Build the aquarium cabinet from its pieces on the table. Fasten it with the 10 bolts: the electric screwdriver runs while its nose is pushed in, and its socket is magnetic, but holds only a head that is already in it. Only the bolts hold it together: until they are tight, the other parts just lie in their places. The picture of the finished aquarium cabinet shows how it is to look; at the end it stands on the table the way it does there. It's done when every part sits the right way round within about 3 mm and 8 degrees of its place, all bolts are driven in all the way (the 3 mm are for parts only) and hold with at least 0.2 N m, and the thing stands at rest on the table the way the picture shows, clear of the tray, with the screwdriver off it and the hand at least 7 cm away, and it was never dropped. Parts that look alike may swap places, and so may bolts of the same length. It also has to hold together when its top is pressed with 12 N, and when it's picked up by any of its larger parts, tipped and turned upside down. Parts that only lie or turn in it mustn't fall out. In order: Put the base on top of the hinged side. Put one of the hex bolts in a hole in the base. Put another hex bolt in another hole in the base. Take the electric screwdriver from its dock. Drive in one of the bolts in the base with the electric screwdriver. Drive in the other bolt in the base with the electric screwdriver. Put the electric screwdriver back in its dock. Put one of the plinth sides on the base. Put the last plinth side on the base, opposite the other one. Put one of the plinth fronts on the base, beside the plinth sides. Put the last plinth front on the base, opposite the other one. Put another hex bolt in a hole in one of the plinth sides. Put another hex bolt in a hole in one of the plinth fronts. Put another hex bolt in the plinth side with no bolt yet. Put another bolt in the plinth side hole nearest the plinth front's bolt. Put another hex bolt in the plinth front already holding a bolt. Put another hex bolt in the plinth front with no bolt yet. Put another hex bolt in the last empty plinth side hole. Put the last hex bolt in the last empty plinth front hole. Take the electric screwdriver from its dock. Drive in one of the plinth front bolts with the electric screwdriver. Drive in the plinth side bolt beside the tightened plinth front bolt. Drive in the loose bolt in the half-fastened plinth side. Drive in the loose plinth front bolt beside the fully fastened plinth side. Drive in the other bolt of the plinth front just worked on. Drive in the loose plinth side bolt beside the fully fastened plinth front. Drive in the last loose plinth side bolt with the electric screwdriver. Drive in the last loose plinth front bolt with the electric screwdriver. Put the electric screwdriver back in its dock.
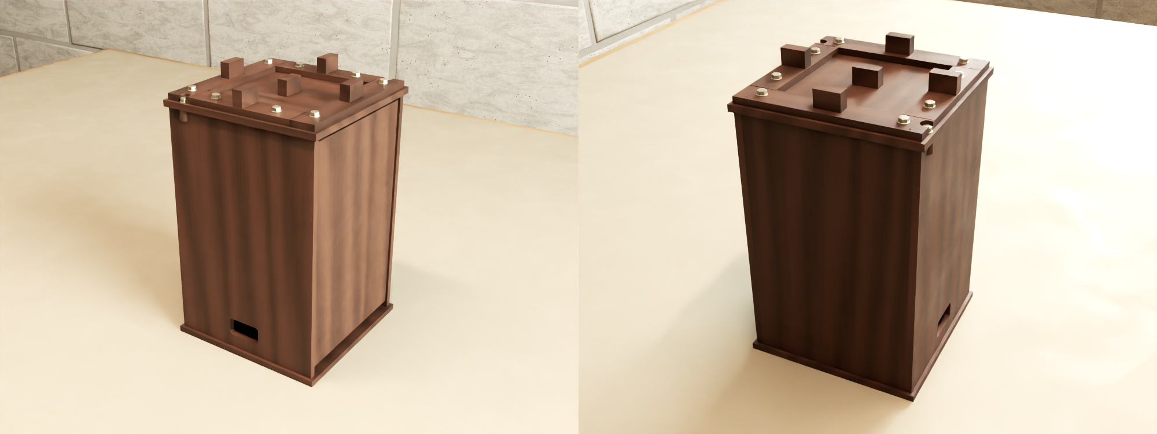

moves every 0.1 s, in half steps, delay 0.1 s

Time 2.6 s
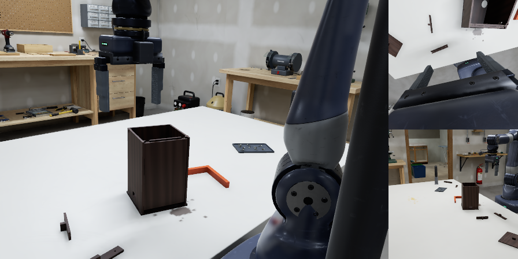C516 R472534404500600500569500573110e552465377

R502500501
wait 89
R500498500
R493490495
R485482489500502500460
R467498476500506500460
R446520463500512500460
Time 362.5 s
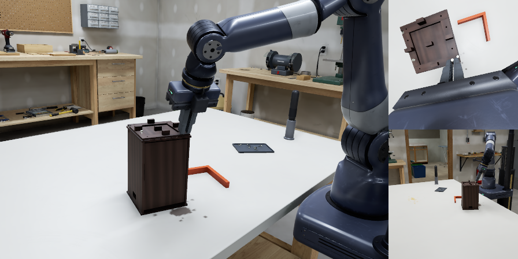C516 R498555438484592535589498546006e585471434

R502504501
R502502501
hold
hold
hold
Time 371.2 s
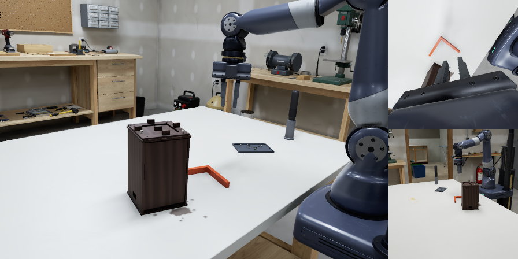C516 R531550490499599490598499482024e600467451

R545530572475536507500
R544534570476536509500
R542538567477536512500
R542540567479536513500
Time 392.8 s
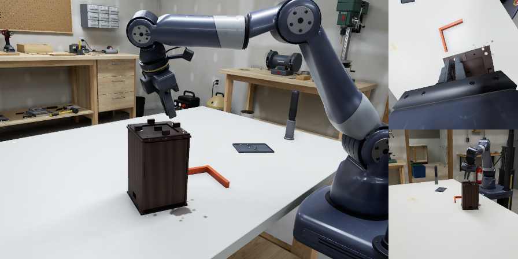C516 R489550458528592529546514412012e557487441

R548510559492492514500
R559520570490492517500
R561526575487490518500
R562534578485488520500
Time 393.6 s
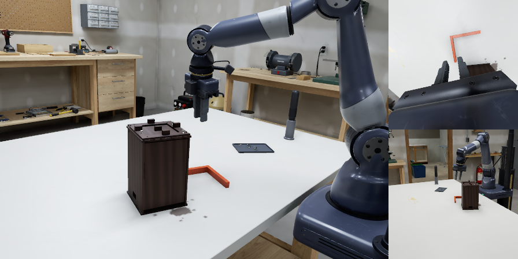C516 R510560486502599515556511418024e584472452

R552532569481486522500
R551530567480484520500
R551532568481484518500
R552532571478484519500
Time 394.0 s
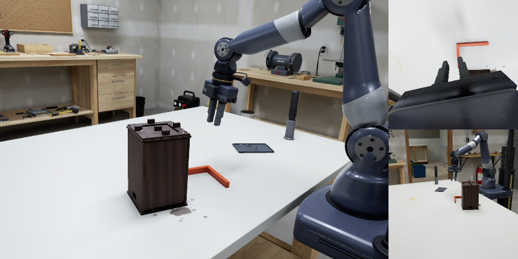C516 R521567501486599499563509423024e591471459

R551530567479484517500
R552532569479484517500
R553536572477484518500
R554538574477482518500
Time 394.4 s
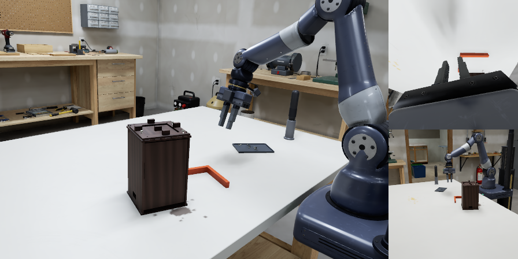C516 R532574516474595481571506429024e592474471

R554536574477482516500
R553534574476482514500
R553534574476484514500
R552536571479486513500
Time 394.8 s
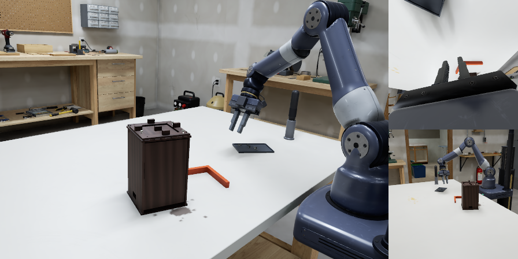C516 R544582533466585460579503439024e593485492

R553538572480486511500
R554540570480486511500
R550540564483486510500
R544538554486490507500
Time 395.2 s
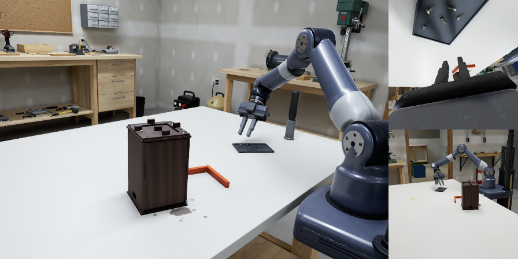C516 R555590548464575444585501447024e596503512

R532534541489492504500
R523532528
R511526514497498501500
R505512504
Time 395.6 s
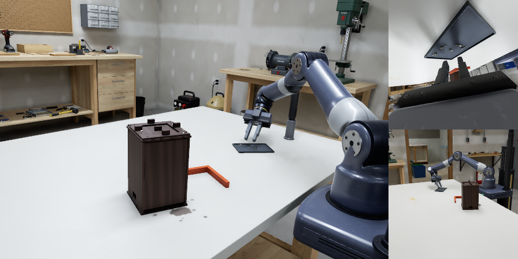C516 R562598558465568436588500452024e599519523

hold
R501498498
hold
hold
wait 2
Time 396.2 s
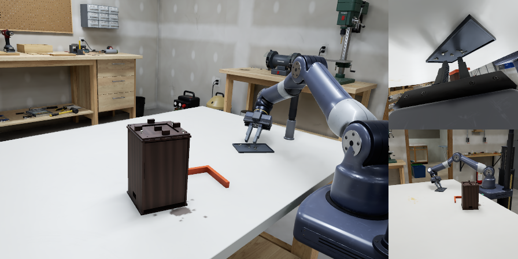C516 R563600559465568435588500453024e599521524

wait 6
R501498498500500500487
R500502496500498500500
R498506495501494498500
R499510493501492498500
R499510493
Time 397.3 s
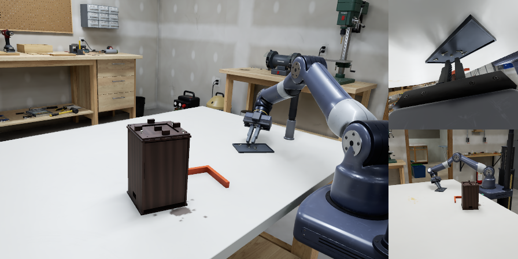C516 R563601559467568435589500454011e598522524

R498510495500496500500
R498508495
R500508496
R502504496
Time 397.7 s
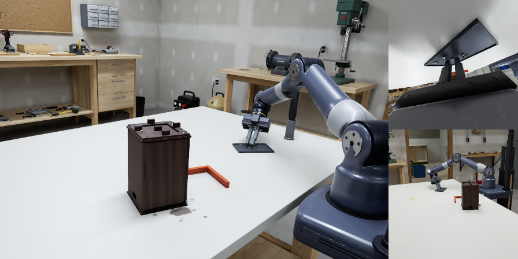C516 R562603558469568434590499457011e597523524

R501504498
R501502498
hold
R501498498
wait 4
R501498498500500500489
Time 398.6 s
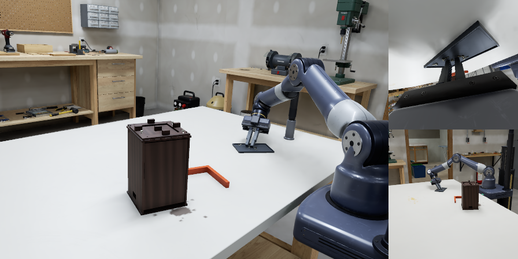C516 R562604557469568434590499457011e597524524

hold
hold
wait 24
R501490498
R501476498
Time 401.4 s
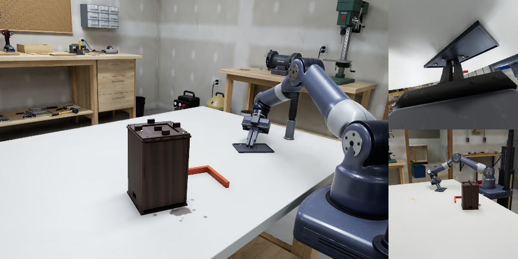C516 R562604557469568434590499457006e597524524

R493464486503496499500
R480458465507488499500
R470454445512478497500
R463456431518472495500
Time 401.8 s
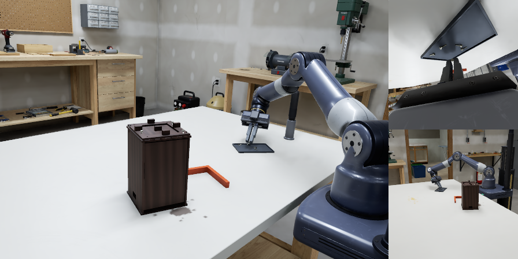C516 R560598554472570434592500461006e595517521

R459460425522466495500
R459462425523462497500
R459464425522460499500
R458464427524460500500
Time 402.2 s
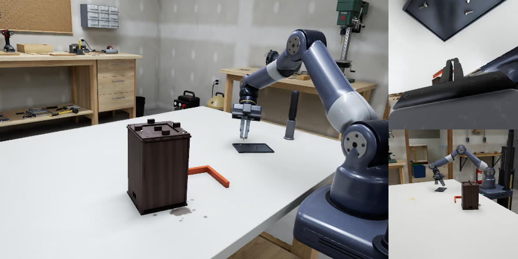C516 R551589539490580441599501485006e587500506

R459464429525460502500
R463466435526460505500
R465466436525458507500
R463466435525456509500
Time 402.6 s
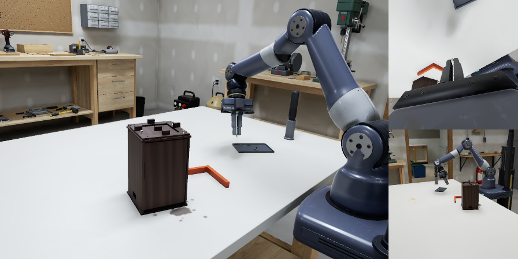C516 R543582524505590456599502515006e582487490

R464470438524456511500
R463470435525454513500
R465468436523456517500
R463468435521456518500
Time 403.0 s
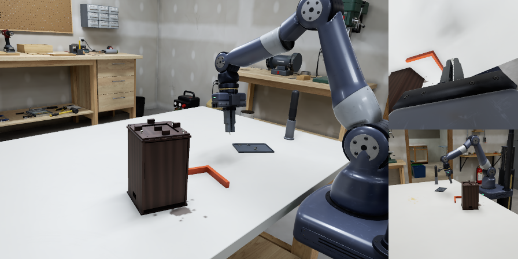C516 R534576510509597477588503548006e583478473

R462468433520454520500
R461470435517456521500
R463468435515456524500
R463470435513454525500
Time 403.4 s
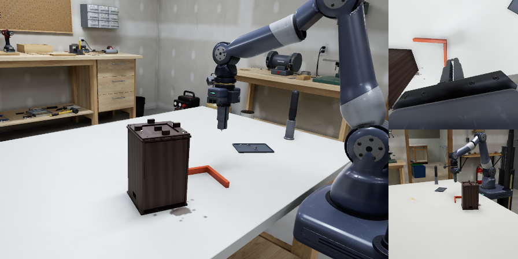C516 R526569496500600494566505575006e589471459

R466470434511454525500
R465470432508454526500
R463468431506456527500
R461468430503456528500
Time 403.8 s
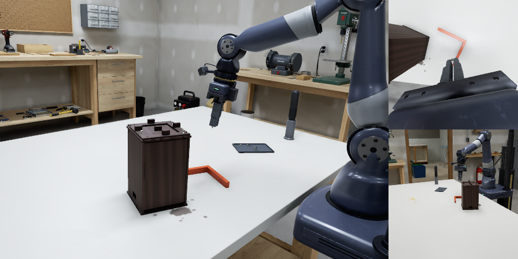C516 R518563482482598500535507593006e597468450

R460470432503456528500
R458468431501456527500
R458466431498458525500
R457468429496460524500
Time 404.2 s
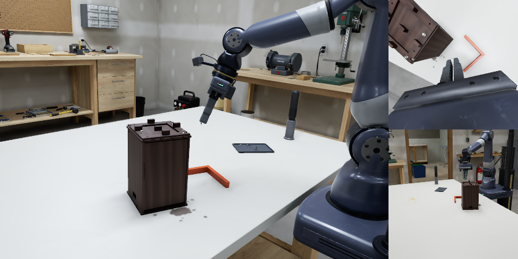C516 R509556466464593493502508600006e603467446

R459472429495466522500
R462476437495472517500
R469488451495480511500
R480502465497488507500
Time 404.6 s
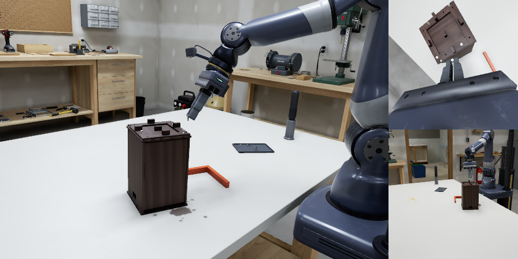C516 R500550452454586480475509596006e603467445

R491508481
R499504493499498502500
hold
hold
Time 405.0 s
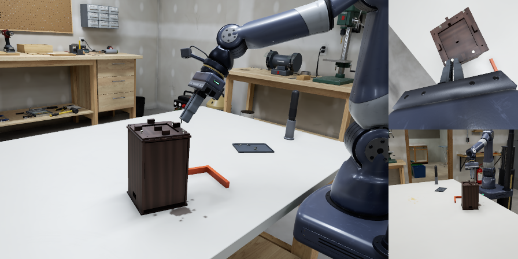C516 R497551446452584476469509595006e601467444

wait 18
R502500501
R502504501
R501508503
R499510502
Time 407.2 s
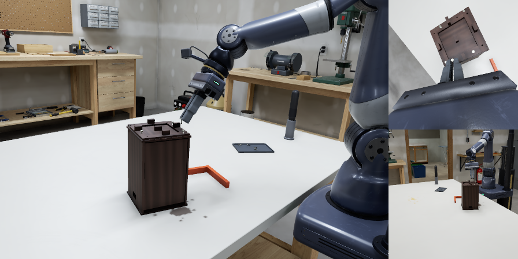C516 R497551446452584476469509595006e600467445

R499510502
R502510501
R502510501
R502508501
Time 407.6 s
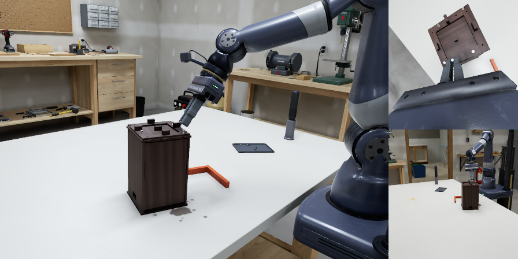C516 R496554447452584476469509595006e599467445

R502504501
R502502501
R502504501499500502500
hold
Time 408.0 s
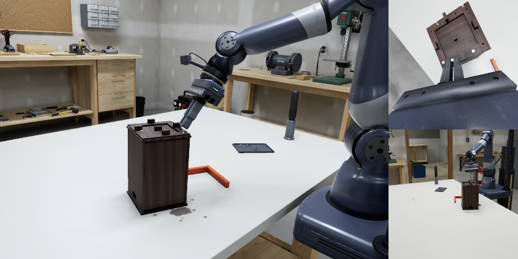C516 R496555447452584476469509595006e598467445

hold
R502500501
hold
hold
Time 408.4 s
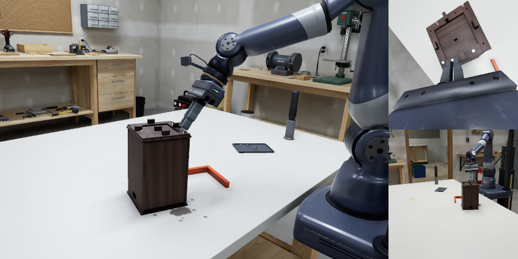C516 R496556447451584476469509594006e598467445

R502500501
hold
hold
hold
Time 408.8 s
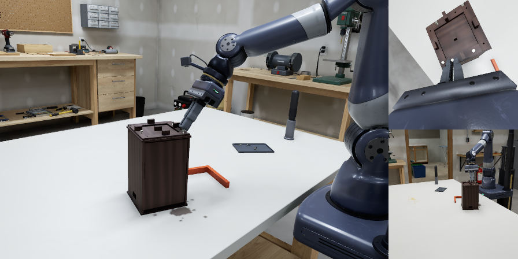C516 R496556447451584476469509594006e598467445

R502498501500500500515
R502498501500500500506
hold
hold
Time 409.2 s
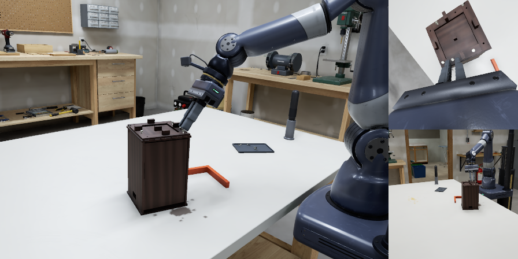C516 R496556447452584476469509594012e598467445

hold
hold
hold
R502494501
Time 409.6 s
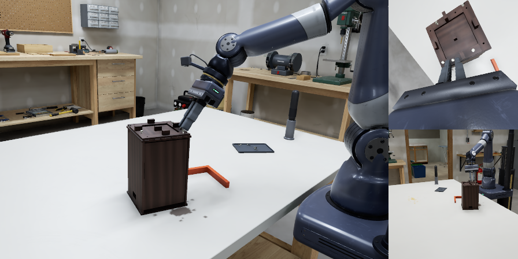C516 R496556447452584476469509594012e598467445

R502488501
R502482501
R502476501
R502482501
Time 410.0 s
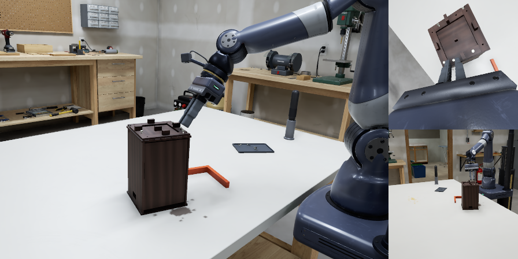C516 R497553447451584476469509594012e599467445

hold
R499498502
hold
hold
